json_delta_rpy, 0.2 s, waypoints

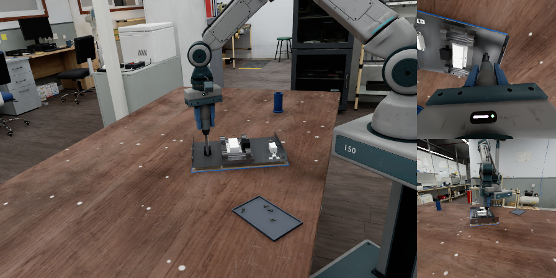R 394 -442 132, 0 -1 -100, 97 -22 0, 34. Base. Camera 864 394 497, -45 -80 -40, -85 52 -7

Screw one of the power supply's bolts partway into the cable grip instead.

{"arm": {"position": {"x": 0.0, "y": 1.0, "z": 1.8}, "rotation": {"roll": 0.2, "pitch": 0.3, "yaw": 0.0}, "grip": 0.00}, "base": {"forward": 0.0, "left": -0.1, "turn_left": 0.0}}
